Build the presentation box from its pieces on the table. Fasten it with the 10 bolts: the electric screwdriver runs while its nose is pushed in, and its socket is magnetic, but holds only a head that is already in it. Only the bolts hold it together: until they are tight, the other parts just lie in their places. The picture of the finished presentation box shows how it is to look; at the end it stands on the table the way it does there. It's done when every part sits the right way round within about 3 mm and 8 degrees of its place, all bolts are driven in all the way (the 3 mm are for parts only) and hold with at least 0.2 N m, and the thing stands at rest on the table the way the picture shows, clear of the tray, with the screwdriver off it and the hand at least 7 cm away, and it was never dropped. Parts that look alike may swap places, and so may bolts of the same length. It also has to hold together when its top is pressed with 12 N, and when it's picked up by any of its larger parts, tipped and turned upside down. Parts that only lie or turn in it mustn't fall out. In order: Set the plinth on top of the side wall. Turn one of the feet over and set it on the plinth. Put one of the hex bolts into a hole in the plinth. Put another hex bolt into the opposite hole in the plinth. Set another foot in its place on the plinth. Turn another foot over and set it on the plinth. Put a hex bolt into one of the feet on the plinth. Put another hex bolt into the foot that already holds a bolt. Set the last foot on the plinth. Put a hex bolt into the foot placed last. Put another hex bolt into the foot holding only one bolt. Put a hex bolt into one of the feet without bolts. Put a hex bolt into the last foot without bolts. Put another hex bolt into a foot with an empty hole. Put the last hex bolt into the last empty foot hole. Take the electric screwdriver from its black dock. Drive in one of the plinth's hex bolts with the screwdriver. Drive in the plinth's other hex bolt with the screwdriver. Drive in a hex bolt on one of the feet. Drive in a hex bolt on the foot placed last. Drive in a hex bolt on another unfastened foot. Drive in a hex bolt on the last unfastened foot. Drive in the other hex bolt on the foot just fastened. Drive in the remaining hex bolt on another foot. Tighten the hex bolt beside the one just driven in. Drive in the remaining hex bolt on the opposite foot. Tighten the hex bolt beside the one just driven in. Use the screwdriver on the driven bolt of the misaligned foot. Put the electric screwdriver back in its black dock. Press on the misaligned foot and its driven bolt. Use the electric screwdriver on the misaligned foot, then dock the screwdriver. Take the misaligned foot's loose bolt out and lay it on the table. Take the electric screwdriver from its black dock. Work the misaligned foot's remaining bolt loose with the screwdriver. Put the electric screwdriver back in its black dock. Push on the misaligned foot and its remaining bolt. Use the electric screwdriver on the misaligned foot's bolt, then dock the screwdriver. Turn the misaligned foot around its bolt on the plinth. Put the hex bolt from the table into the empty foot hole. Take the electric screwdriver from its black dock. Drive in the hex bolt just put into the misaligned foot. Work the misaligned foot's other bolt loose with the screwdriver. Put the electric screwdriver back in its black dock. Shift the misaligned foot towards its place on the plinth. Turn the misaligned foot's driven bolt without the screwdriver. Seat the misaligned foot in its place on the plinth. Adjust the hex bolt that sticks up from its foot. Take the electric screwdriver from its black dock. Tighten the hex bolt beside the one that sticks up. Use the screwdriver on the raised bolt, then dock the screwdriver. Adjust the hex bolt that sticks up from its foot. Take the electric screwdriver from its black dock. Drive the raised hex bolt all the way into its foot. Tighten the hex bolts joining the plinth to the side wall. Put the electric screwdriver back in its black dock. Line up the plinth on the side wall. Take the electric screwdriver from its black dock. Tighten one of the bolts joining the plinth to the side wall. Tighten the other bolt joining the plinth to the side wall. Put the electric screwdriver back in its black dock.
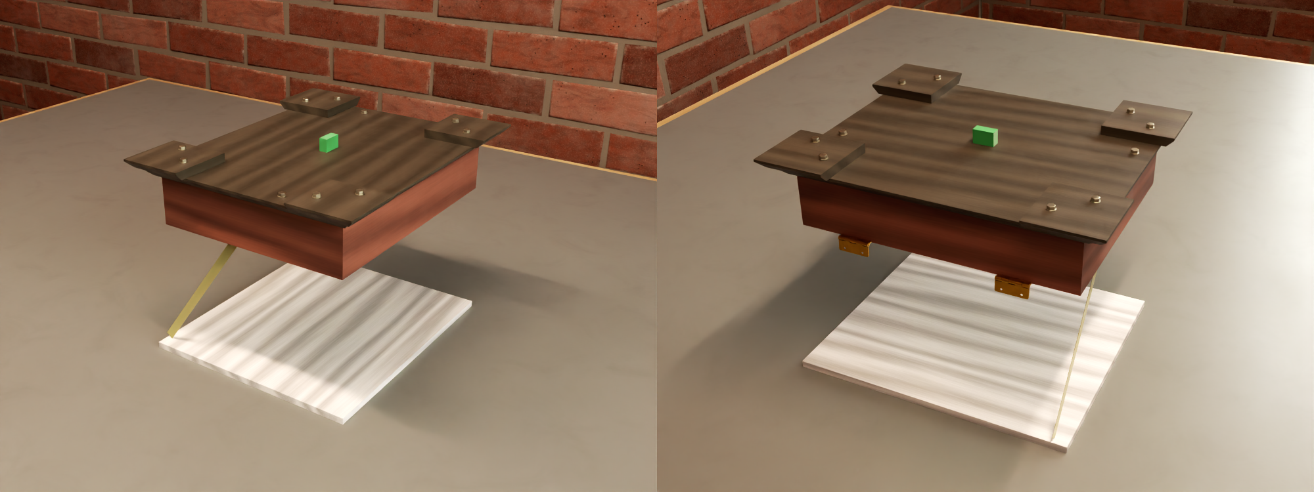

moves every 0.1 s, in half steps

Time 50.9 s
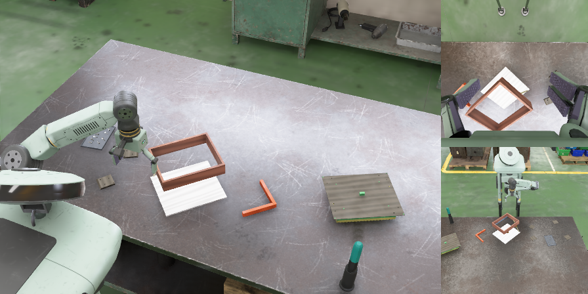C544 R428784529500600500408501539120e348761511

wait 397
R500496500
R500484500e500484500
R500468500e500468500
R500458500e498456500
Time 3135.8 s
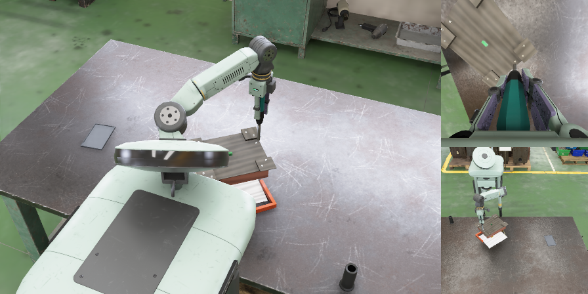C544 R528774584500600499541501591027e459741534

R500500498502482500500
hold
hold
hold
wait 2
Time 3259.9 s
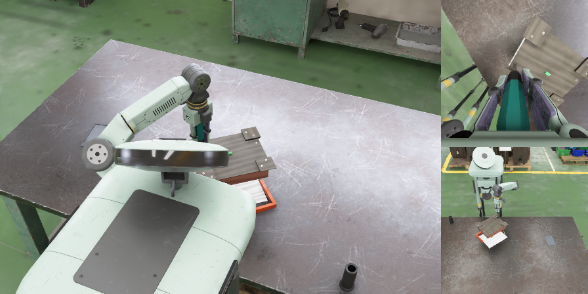C544 R478779554500600498569501572027e409749505

hold
hold
R500500500
hold
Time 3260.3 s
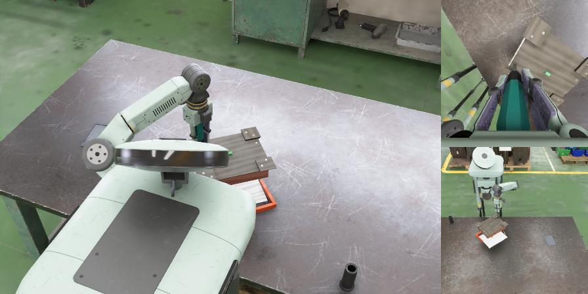C544 R478779554500600498569501572027e409749505

hold
hold
hold
hold
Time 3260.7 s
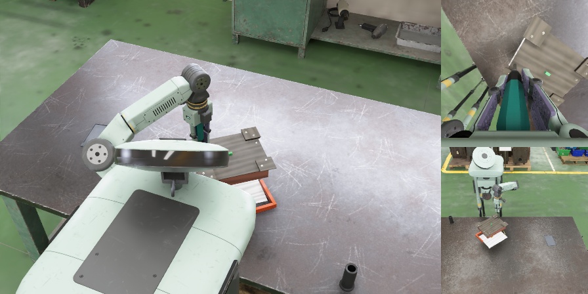C544 R478779554500600498569501572027e409749505

hold
hold
hold
hold
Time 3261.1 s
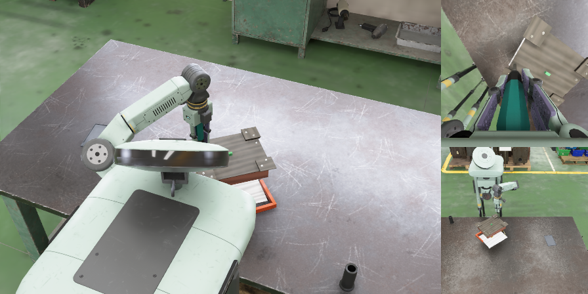C544 R478779554500600498569501572027e409749505

hold
R500498500
R502498500500522500500
R502498500500552500500e500518514
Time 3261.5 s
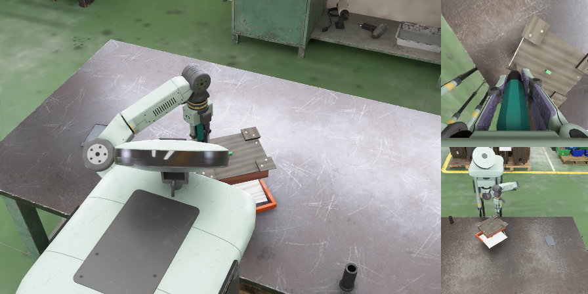C544 R478779554500600498576501565027e409750505

R502498500500568500500e501510508
R500498500500570500500
R500498500500548500500
R500498500500522500500
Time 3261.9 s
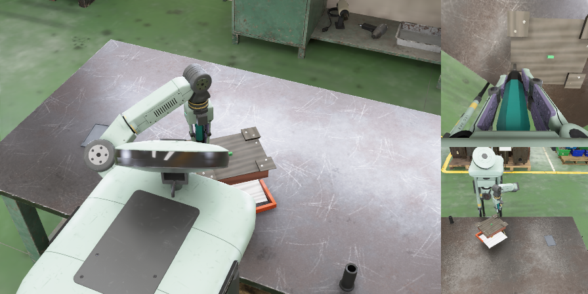C544 R478779554499600499596501529027e410753508

hold
hold
R500498500500500500500
hold
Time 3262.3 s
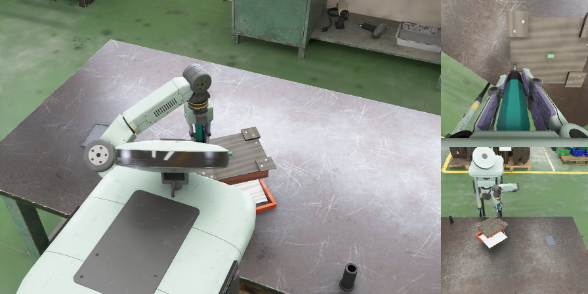C544 R478779554499600499596501528027e410754508

hold
hold
hold
R500500500
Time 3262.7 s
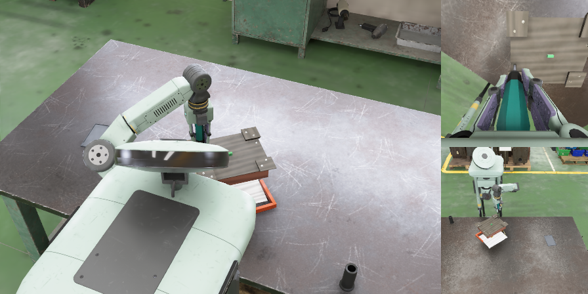C544 R478779554499600499596501528027e410754508

R500502500
hold
R500502500500506500500e499496494
R500502500500538500500e499490492
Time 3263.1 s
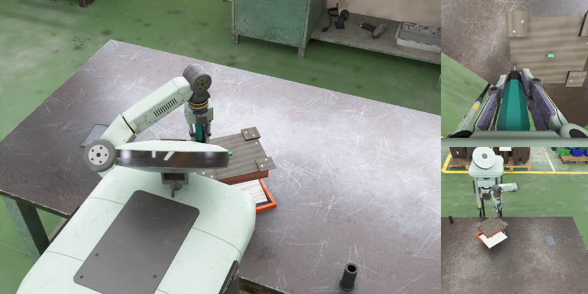C544 R478779554499600499597501525027e410753508

R502502500500578500500e500486490
R502502500500602500500e500500500
R502502500500608500500e500504502
R502502500500608500500e500498498
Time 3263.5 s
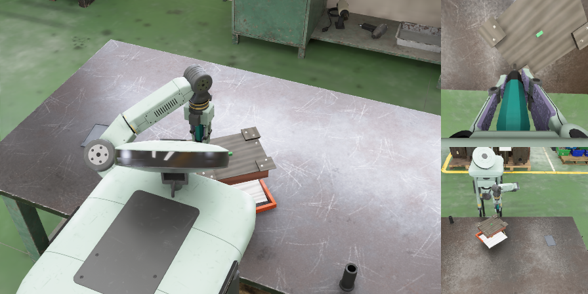C544 R479779553499600500590501456027e410752507

R502502500500606500500e499492492
R502502498500608500500e498502498
R500502498500610500500e498504498
R500502498500608500500e498502498
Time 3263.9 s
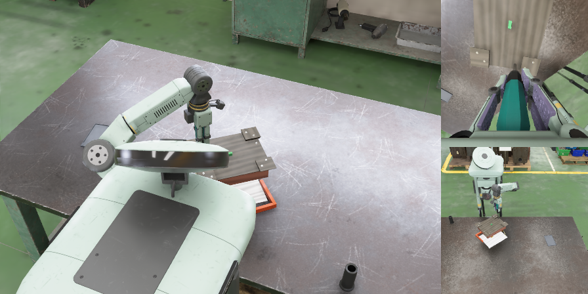C544 R479779553499600501533501406027e410752506

R500500498500604500500e498504500
R500500500500568500500
R500498500498528500500
hold
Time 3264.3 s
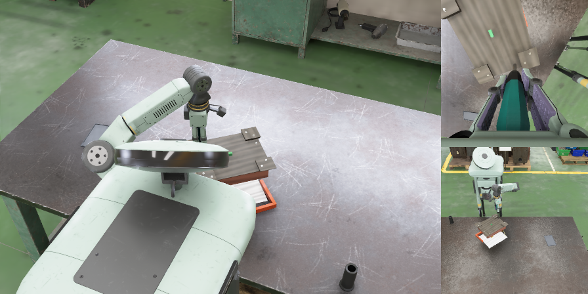C544 R479779553500600501494501400027e409753507

R500498500500500500500
hold
hold
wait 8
R500494500
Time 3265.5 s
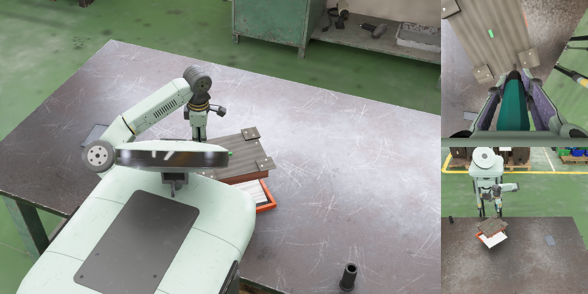C544 R479779553500600501494501400027e409753507

R500492500
R502488500
R502488498
hold
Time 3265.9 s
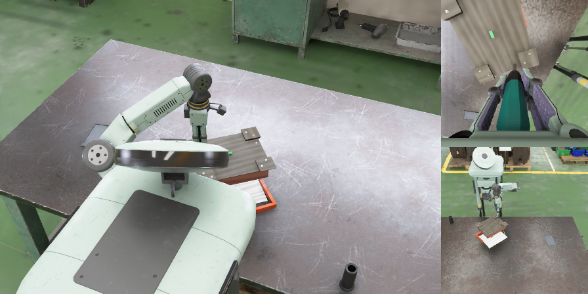C544 R479777553500600501494501400027e410753507

R498498500
hold
hold
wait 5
R500494500
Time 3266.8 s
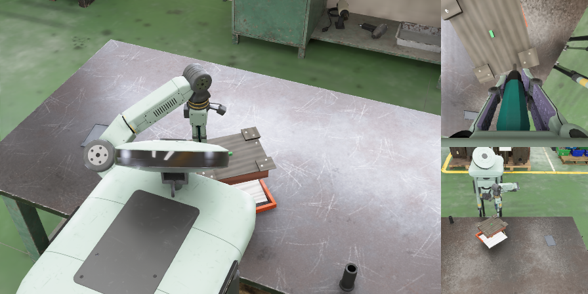C544 R479777553500600501494501400027e410753507

R498490500
R494486501
R490484502
R488486502498500500500
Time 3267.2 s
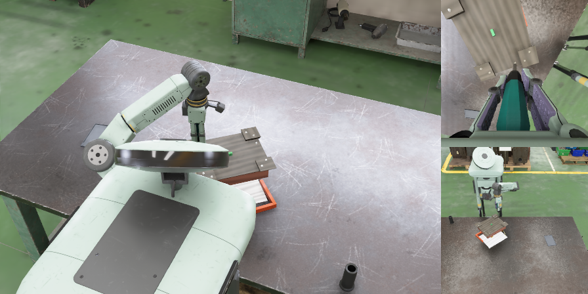C544 R477774553500600501494501400027e410752507

R490490502
hold
hold
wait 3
R500498500500500498500
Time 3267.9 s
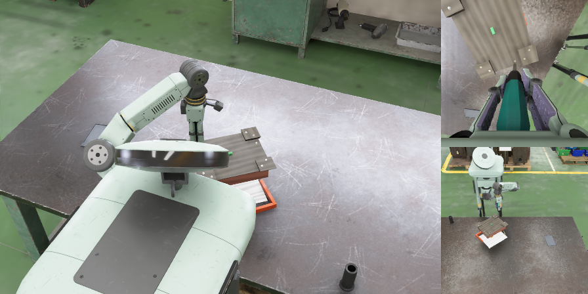C544 R476774553500600500494500400027e410752507

hold
hold
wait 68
R500498498500502500500
R507494495500506500500
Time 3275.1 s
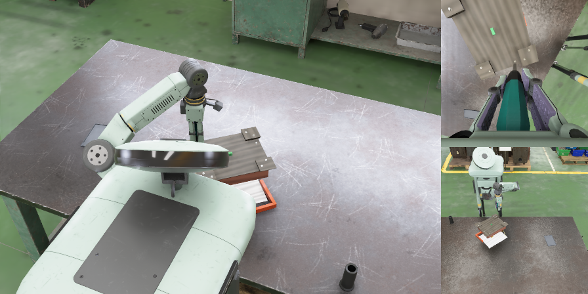C544 R476774553501600500494500400027e410752507

R516492487500512500500
R538490473500522500500
R558490460500532500500e519486517
R576494446500534500500
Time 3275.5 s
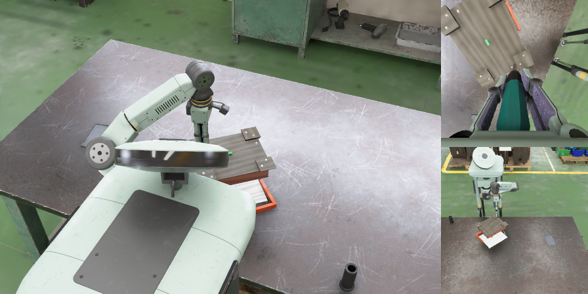C544 R483772548501600500479500402027e412751509

R585500439500534500500
R589506438500530500500
R587512438500526500500
R585518439500520498500
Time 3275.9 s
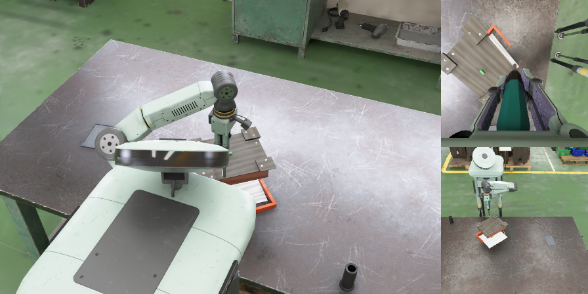C544 R501773536500600500459500409027e420747515

R585524439498520498500
R587526438498518498500e554474529
R589526438500518498500e566486543
R587522438500518498500e579504559
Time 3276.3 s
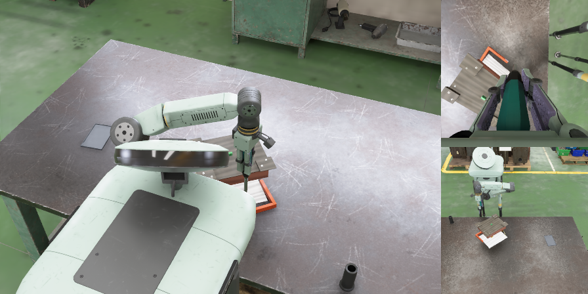C544 R518779522500600500447500415027e432743523

R587522440500518498500e595520571
R591522438500516498500e604512561
R591522438500516498500e613514556
R589520438500518500500e615508543
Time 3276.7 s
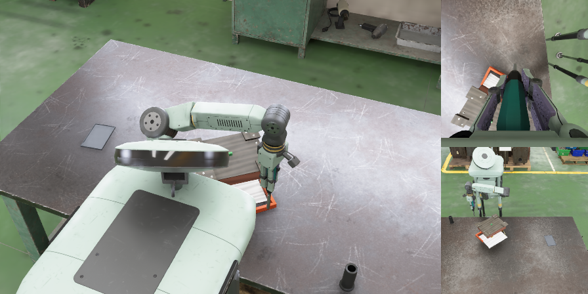C544 R536784510500600500437500422027e453745535

R587520440500518498500e623518540
R589518438500518498500
R587514438500518498500e613502509
R587512438500518498500e623518505
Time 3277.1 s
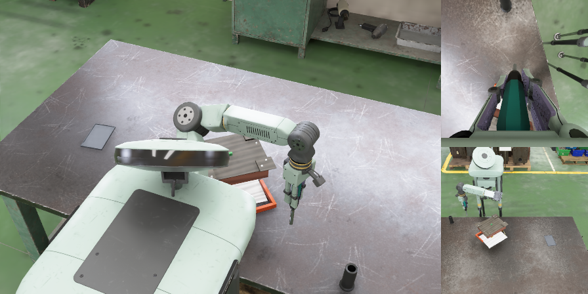C544 R554788497500600500427500432027e477746540

R589514438500518498500
R589516438500520500500e615508486
R587514438500522498500
R588514436500524498500
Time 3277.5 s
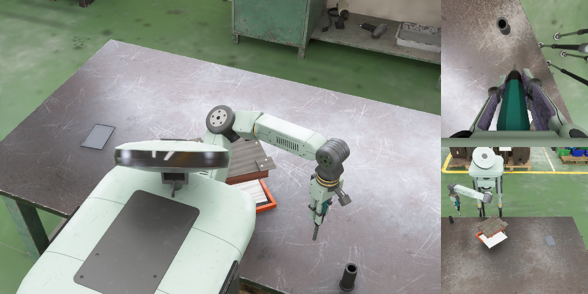C544 R572791484499600500418500443027e502748537

R589516438500526498500
R585516439502532498500
R580514444502536498500
R564510457500538498500
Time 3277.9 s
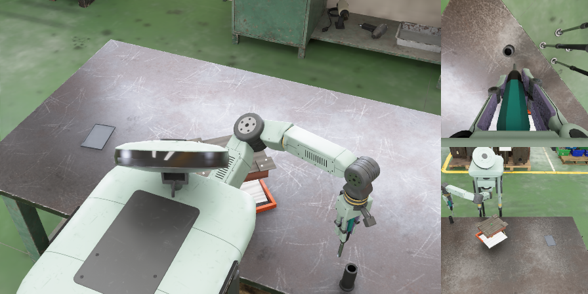C544 R587794472500600501409500459027e522750528

R549508467500536498500
R531504480500528498500
R518500489500518498500
hold
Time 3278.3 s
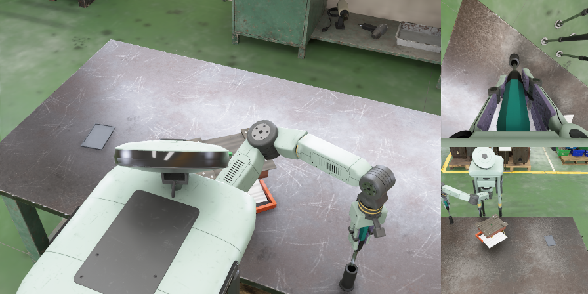C544 R596796465500600501402501481027e530752524

R502498500500504500500
hold
R500498500500500500500
hold
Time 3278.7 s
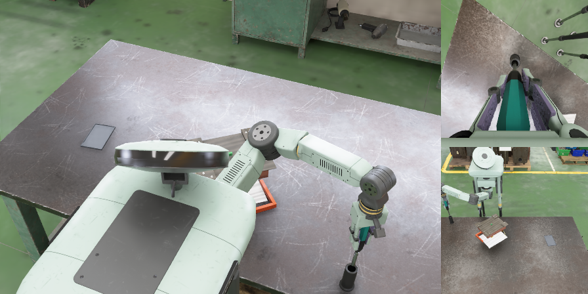C544 R597796465501600501401501483027e530752524

hold
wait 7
R500500500
R500504500
R498510500
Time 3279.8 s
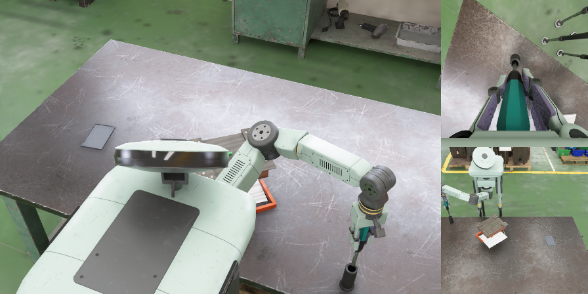C544 R597796465501600500402501483027e530753524

R498520500
R500528500
R500538500
R500542500
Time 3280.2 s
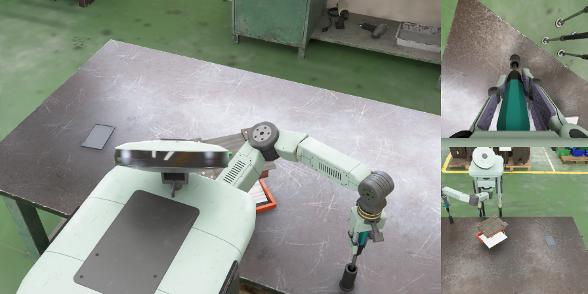C544 R597802465501600501402501483027e530755525

R500548500
R500548500
R500550500
R500544500
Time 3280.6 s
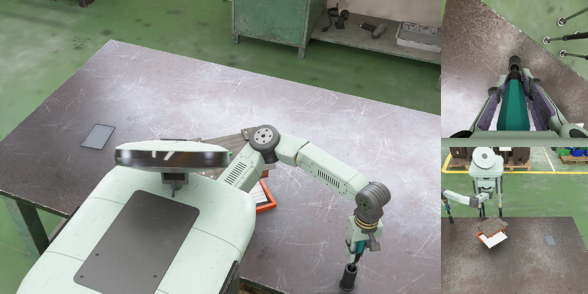C544 R597813465501600501402501483027e531760527

R500536500
R498528498
R500516500
R500506500
